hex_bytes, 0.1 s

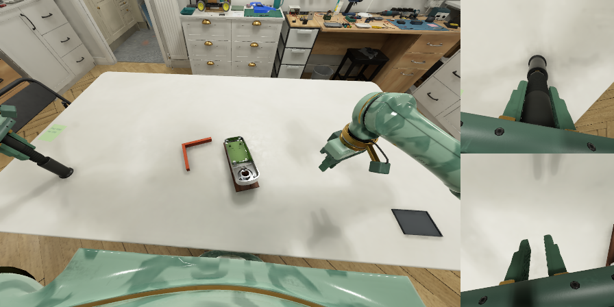R 304 416 241, 0 100 -1, -93 0 -36, 22. L -653 400 282, 0 100 0, 22 0 -97, 30. Base. Camera 1308, 0 82 57, 100 0 0

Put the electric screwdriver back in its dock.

800800800800800800CDA80080080080080080085F800800800
